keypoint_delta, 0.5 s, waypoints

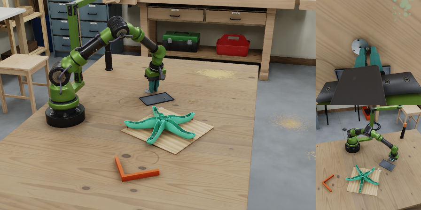R -28 791 1822, -12 97 21, 86 0 50, 13. Camera 809, 0 44 90, 100 1 0

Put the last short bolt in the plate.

R501468503492504474524504494
